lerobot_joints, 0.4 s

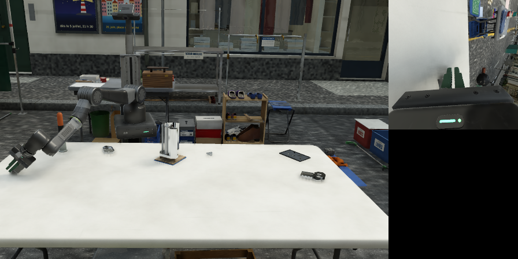R joints 38 87 27 -52 58 4, 587 -656 794, -20 -69 -69, -20 -67 72, 6. Torso joints 445. Base. Camera 2321 -213 1518, -92 25 -31, 26 97 2
{"j1.pos": 38.2, "j2.pos": 87.2, "j3.pos": 26.6, "j4.pos": -52.1, "j5.pos": 58.2, "j6.pos": 4.1, "grip.pos": 5, "t1.pos": 445.0, "forward.pos": 0.0, "left.pos": 0.0, "turn_left.pos": 0.0}

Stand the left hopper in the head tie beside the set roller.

{"j1.pos": 38.2, "j2.pos": 88.7, "j3.pos": 25.5, "j4.pos": -52.0, "j5.pos": 58.3, "j6.pos": 4.3, "grip.pos": 7, "t1.pos": 445.0, "forward.pos": 0.0, "left.pos": 0.1, "turn_left.pos": 0.0}
